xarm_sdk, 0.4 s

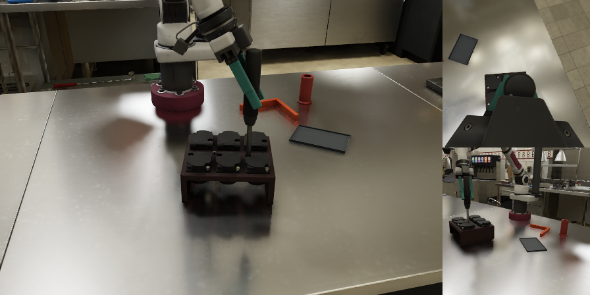R 523 93 222, 22 45 -87, 91 -41 2, 30. Camera 1201 -133 531, -84 19 -51, 22 98 1
arm.set_servo_cartesian([522.5, 92.9, 221.9, 178.9, -29.7, 66.3])
arm.set_gripper_position(317)

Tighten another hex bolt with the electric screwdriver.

arm.set_servo_cartesian([522.1, 93.9, 217.8, 178.8, -29.7, 66.4])
arm.set_gripper_position(6)
